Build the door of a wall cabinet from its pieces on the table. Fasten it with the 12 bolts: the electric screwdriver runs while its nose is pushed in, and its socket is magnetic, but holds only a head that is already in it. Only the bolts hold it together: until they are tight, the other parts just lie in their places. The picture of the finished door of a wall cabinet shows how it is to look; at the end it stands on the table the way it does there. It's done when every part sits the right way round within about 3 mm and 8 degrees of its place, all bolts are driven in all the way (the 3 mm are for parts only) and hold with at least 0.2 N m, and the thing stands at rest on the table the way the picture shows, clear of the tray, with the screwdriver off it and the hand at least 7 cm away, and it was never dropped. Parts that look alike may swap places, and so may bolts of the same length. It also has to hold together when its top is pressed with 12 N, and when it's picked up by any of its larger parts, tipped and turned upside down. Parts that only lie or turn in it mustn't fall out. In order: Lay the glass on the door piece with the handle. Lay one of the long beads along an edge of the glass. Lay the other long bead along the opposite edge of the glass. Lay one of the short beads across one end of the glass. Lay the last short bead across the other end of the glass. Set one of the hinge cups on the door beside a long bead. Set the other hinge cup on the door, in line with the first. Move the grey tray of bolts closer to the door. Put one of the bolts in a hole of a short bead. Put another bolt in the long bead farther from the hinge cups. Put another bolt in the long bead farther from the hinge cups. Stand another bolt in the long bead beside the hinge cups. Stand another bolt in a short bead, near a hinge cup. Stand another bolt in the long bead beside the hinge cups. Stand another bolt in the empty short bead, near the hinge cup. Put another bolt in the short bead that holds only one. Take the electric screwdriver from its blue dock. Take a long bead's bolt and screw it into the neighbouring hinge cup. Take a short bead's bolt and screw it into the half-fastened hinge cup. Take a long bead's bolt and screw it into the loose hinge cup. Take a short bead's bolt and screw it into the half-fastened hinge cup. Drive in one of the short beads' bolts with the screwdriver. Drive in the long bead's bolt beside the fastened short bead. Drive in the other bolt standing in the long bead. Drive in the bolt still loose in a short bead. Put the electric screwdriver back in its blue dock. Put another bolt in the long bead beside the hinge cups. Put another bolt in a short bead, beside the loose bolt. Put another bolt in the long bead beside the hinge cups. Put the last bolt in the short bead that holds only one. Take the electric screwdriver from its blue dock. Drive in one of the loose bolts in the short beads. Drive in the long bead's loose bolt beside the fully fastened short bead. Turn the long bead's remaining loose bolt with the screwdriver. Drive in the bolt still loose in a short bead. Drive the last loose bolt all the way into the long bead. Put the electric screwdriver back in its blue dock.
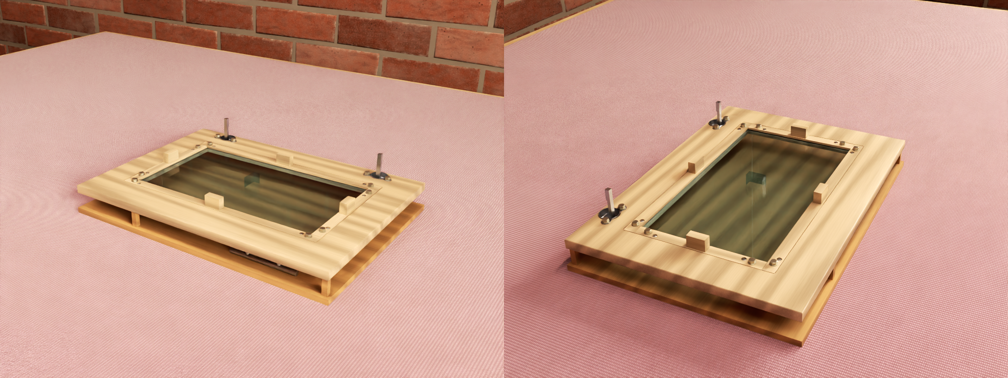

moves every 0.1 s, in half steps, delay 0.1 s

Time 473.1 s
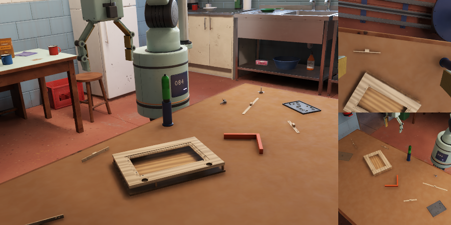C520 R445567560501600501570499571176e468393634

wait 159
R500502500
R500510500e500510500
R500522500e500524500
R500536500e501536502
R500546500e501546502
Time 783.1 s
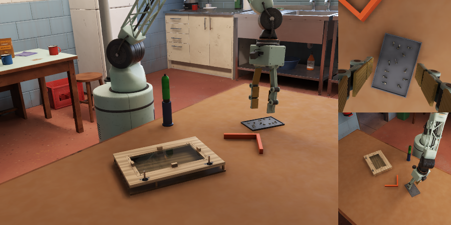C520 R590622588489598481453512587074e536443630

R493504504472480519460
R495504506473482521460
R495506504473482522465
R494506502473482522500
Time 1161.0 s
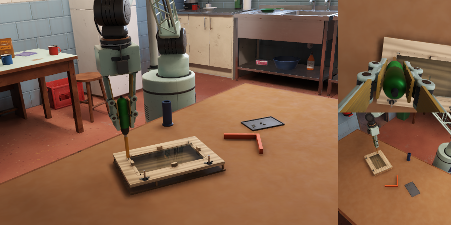C520 R460600509501600504593498536031e480460609

hold
hold
R500508500
hold
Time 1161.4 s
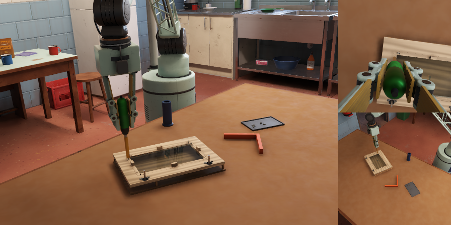C520 R460600509501600503593498536031e480460609

R498508501
hold
R498508499
hold
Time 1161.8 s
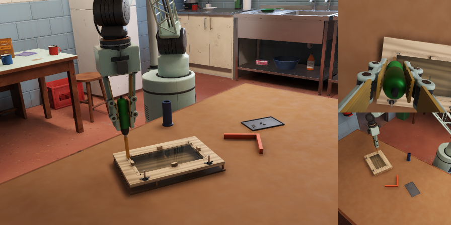C520 R460601509501600503593498536031e480460609

R500508500
hold
hold
hold
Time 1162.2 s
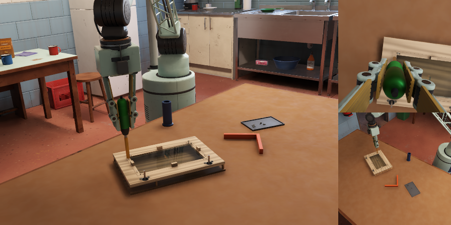C520 R460601509500600503593498536031e480460609

R498508501
hold
R498508501
hold
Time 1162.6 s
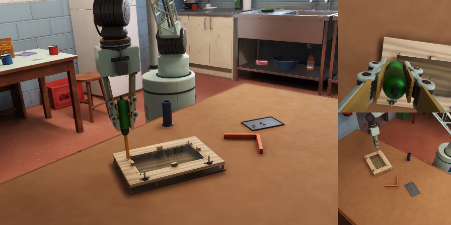C520 R460601509501600503593498536031e480460609

hold
hold
hold
hold
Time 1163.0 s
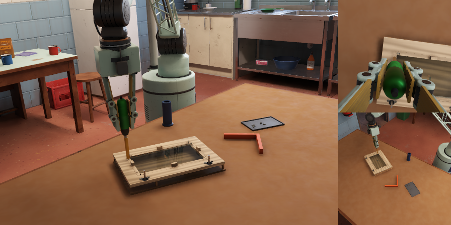C520 R460601509501600503593498536031e480461609

hold
hold
hold
hold
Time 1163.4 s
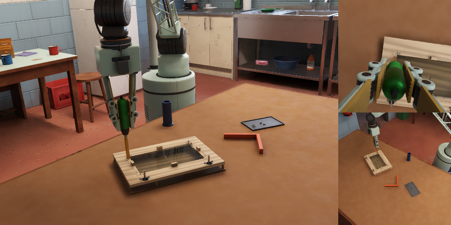C520 R460601509500600503593499537031e480460610

hold
hold
hold
hold
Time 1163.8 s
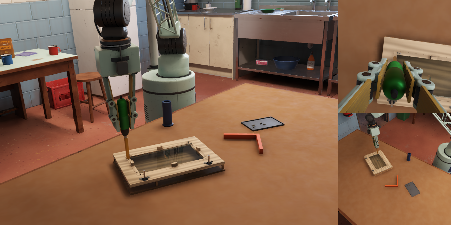C520 R460601509501600503593499536031e480460609

hold
hold
hold
hold
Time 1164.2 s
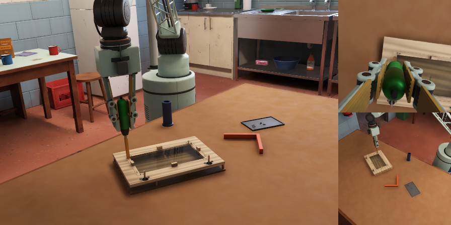C520 R460601509501600503593498536031e480460609

hold
hold
hold
hold
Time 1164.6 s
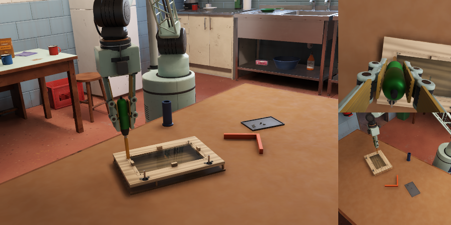C520 R460601509501600503593498536031e480460609

hold
hold
hold
hold
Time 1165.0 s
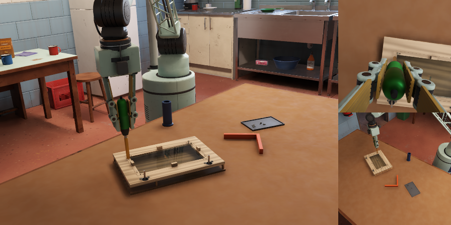C520 R460601509501600503593498536031e480460609

R498504501
R498496501
R498492501
R499494502
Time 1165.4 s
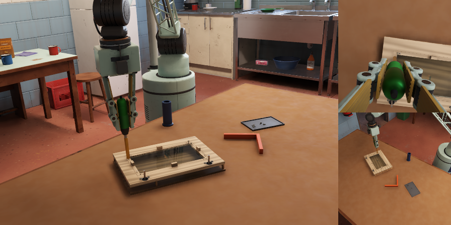C520 R460601509501600503593498536031e480460609

hold
R500492500
R502492499
hold
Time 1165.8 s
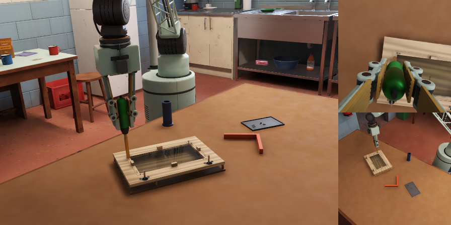C520 R460600509501600503593498536031e480460610

R501498498
R499498498
R498496501
hold
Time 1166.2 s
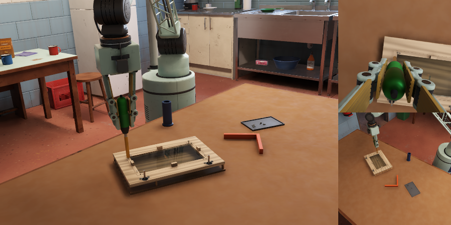C520 R460599509500600503593499536031e480460610

hold
hold
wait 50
R500494500
R502490501
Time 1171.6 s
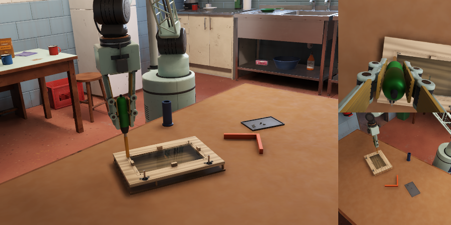C520 R460599509500600503593499536031e480460610

R506484500501500502500
R512480497502500508500
R524484495504500515500
R536494496507500523500
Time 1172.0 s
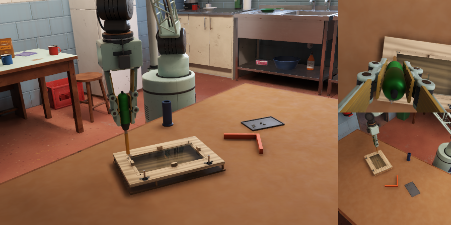C520 R463596508496600505593502536031e484459610

R542502494508500529500
R541504492508500529500
R531506493507498523500
R518508497504498513500
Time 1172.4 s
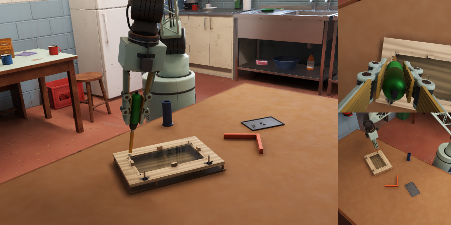C520 R470597507477597510591518537031e496462605

R508508500502500506500
hold
hold
hold
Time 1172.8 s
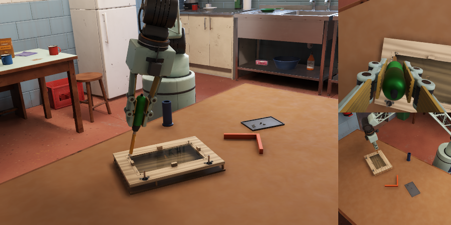C520 R471598507474596511591521537031e498463604

hold
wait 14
R498498501
R498500507
R496500514
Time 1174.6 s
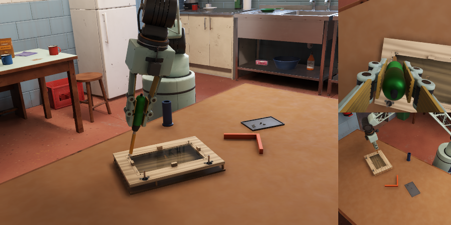C520 R471598507474596511591520537031e497463604

R494500516
R494500514
R494502508500500500500
R497504503
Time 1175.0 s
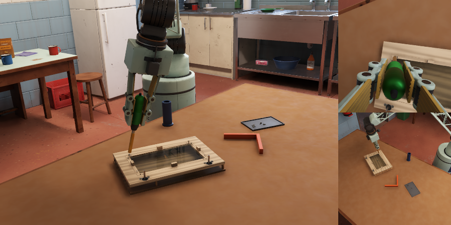C520 R470599510474596510591521537031e497461607

R498504501
R498506501
R498506501
R500504500
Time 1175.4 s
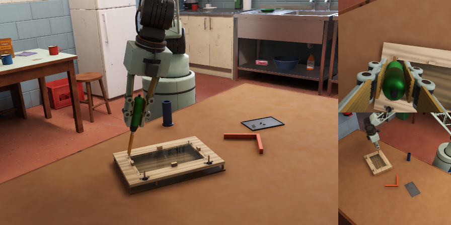C520 R469600511474596511591520537031e496462606

hold
hold
hold
hold
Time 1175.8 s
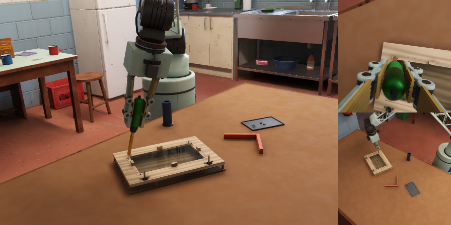C520 R469600511474596510591521537031e496462606

hold
hold
R500500500
hold
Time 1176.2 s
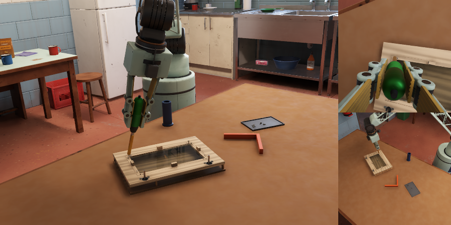C520 R469600511474596510591521537031e496462606

hold
R502500499
R504502499
R504502499
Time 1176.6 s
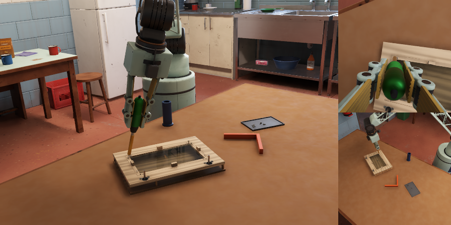C520 R470601510474596511591521537031e497462606

hold
R502502499
R498502501
R496502501
